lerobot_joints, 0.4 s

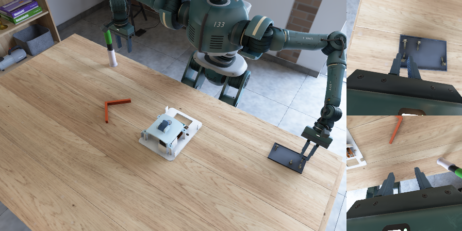R joints 141 74 -122 126 -70 96 50, 329 -310 266, 0 0 -100, 0 -100 0, 53. L joints 90 125 -122 101 -63 28 -52, 241 597 27, 61 -4 -79, -7 -100 0, 18. Torso joints 348. Base. Camera 1103 511 1027, -55 -38 -75, -57 82 0
{"right_j1.pos": 141.0, "right_j2.pos": 74.5, "right_j3.pos": -122.5, "right_j4.pos": 126.5, "right_j5.pos": -70.2, "right_j6.pos": 96.4, "right_j7.pos": 49.5, "right_grip.pos": 48, "left_j1.pos": 89.7, "left_j2.pos": 125.0, "left_j3.pos": -122.3, "left_j4.pos": 101.3, "left_j5.pos": -62.7, "left_j6.pos": 27.6, "left_j7.pos": -51.9, "left_grip.pos": 16, "t1.pos": 348.0, "forward.pos": 0.0, "left.pos": 0.0, "turn_left.pos": 0.0}

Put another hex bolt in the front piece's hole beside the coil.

{"right_j1.pos": 141.2, "right_j2.pos": 74.3, "right_j3.pos": -122.3, "right_j4.pos": 126.2, "right_j5.pos": -69.8, "right_j6.pos": 96.7, "right_j7.pos": 49.6, "right_grip.pos": 48, "left_j1.pos": 89.0, "left_j2.pos": 125.4, "left_j3.pos": -122.0, "left_j4.pos": 103.3, "left_j5.pos": -64.9, "left_j6.pos": 26.6, "left_j7.pos": -49.4, "left_grip.pos": 16, "t1.pos": 345.1, "forward.pos": 0.0, "left.pos": -0.1, "turn_left.pos": 0.0}
